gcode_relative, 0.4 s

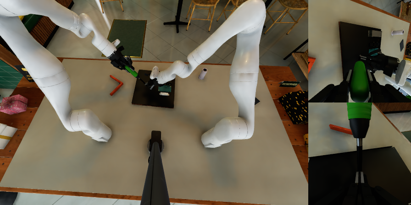R 419 75 63, 20 61 -77, 97 -25 6, 2. L 442 191 190, -7 -57 -82, -4 -82 57, 31. Camera -98 3 805, 45 2 -89, 5 -100 0

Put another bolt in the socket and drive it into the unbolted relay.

T1 G91 G1 X-3.0 Y1.5 Z0.3 A-0.5 B-4.8 C-6.9 S0.0
T2 G91 G1 X-0.1 Y0.6 Z0.5 A-0.3 B0.2 C-0.1 S21.7
